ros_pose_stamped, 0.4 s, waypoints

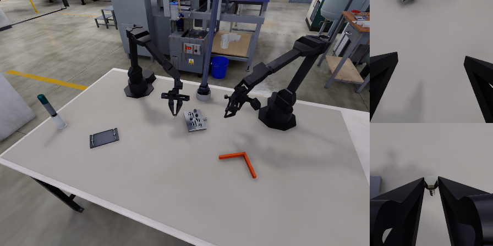R 331 -70 108, 73 20 -66, 48 -83 28, 13. L 238 192 113, 1 -32 -95, -100 0 -1, 66. Camera 967 231 738, -66 -25 -71, -34 94 -2
right_pose: {position: {x: 0.3305, y: -0.0699, z: 0.1078}, orientation: {x: 0.863, y: 0.290, z: 0.413, w: 0.025}}
right_gripper: {position: 0.0134}
left_pose: {position: {x: 0.2381, y: 0.1923, z: 0.1133}, orientation: {x: 0.699, y: -0.697, z: 0.116, w: 0.110}}
left_gripper: {position: 0.0660}

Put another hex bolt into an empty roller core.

right_pose: {position: {x: 0.2926, y: -0.0043, z: 0.0961}, orientation: {x: 0.855, y: 0.274, z: 0.424, w: -0.114}}
right_gripper: {position: 0.0086}
left_pose: {position: {x: 0.2379, y: 0.1923, z: 0.1131}, orientation: {x: 0.699, y: -0.697, z: 0.116, w: 0.110}}
